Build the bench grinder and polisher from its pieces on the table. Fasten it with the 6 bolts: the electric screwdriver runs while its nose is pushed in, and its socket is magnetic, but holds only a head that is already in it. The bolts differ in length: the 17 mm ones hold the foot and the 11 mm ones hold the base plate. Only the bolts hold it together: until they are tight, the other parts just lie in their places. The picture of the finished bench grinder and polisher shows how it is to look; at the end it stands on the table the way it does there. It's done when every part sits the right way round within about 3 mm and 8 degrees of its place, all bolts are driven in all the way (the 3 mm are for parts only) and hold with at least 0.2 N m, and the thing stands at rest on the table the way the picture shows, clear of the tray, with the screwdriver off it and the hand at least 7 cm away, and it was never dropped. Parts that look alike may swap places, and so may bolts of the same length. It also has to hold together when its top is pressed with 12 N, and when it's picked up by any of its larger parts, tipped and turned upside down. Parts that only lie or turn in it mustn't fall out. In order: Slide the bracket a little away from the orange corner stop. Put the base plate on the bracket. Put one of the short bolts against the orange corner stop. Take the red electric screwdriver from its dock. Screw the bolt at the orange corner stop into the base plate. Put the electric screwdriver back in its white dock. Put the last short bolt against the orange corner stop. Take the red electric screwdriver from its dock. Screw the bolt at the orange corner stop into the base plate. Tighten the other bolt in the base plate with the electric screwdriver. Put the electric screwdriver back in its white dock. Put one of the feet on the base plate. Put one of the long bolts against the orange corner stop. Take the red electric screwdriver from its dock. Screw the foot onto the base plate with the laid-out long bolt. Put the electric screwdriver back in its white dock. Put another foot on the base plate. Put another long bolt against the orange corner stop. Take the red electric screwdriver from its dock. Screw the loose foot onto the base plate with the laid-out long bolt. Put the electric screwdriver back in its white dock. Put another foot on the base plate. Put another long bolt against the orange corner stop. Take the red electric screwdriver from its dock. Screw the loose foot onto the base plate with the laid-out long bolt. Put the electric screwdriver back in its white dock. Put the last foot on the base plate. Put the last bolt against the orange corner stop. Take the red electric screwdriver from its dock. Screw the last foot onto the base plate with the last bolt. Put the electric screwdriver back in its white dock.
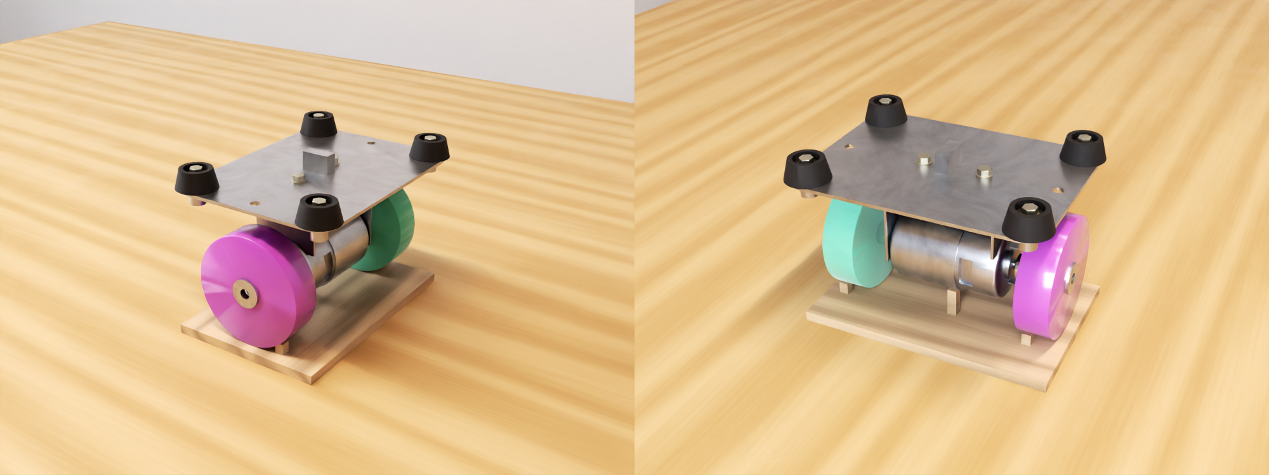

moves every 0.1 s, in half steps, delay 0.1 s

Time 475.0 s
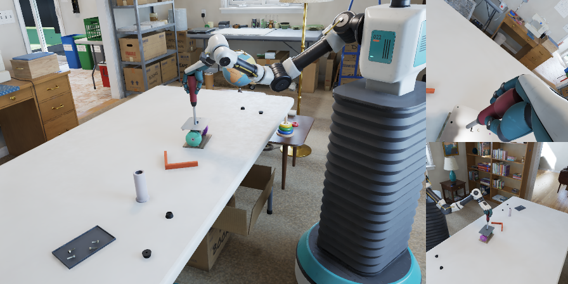C525 R473608606493600501408493540021t519530623i524566625m507567624r490543556l478542551e566600619

hold
Rt498530487
hold
hold
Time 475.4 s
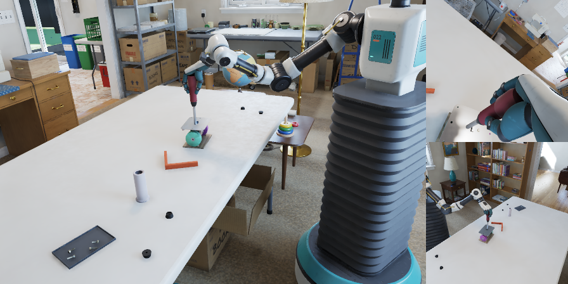C525 R473608606493600501408493540021t518530623i524566625m507567624r490543556l478542551e566600619

hold
hold
hold
hold
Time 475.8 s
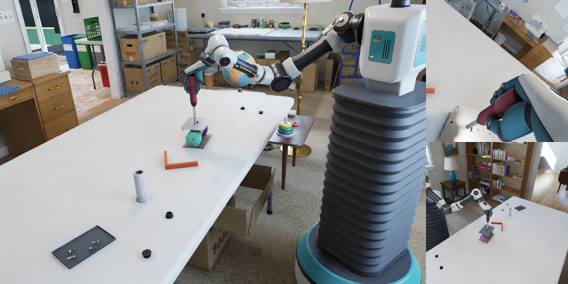C525 R473608606493600501408494540021t518530623i524566625m507567624r490543556l478542551e566600619

hold
Ri499489497
Rt498530487
hold
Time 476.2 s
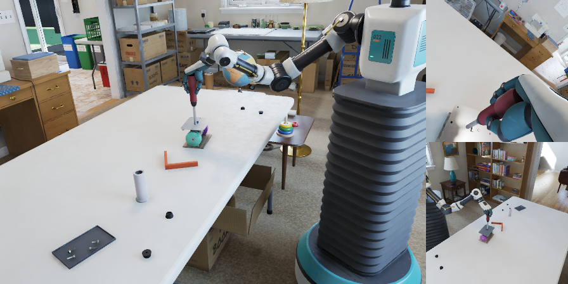C525 R473608606493600501408494540021t518530623i524566625m507567624r490543556l478542551e566600619

Ri498489497
hold
hold
hold
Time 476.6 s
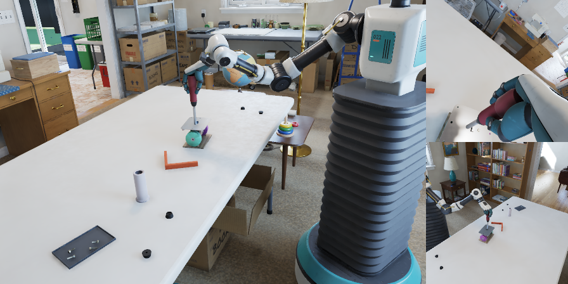C525 R473608606493600501408494540021t517530623i524566625m507568624r490543556l478542551e566600619

hold
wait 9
R504500499t499528489i498490497m499482492
R504492499t499526490i498492498m499483493
R502486498t499524491
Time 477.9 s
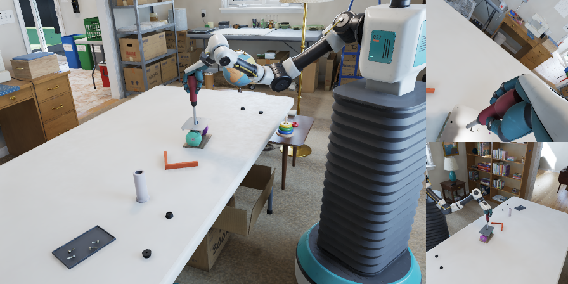C525 R473607606494600501408494540022t517530623i524566625m507568624r490543556l478542551e566599619

R502482498t499523492i499493499m498484494
R502472498t499523492
R504460499t499522492i499494498m499485494
R503458495500498500500
